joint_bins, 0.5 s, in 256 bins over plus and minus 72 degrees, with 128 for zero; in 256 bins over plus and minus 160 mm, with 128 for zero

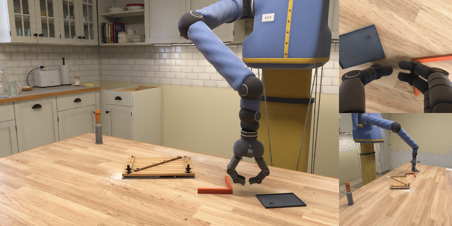R joints 78 5 -122 72 -56 -2 -130, 762 63 45, -2 0 -100, 33 -94 0, 12, tips 0 -18 158, 15 16 160, -15 16 160. Torso joints 943. Base. Camera 1840 395 523, -83 -52 -19, -53 85 0

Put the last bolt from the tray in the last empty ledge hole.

126 112 125 108 128 137 115 19 128 128 128 128 128 128 128 128 128 128 128 128 128
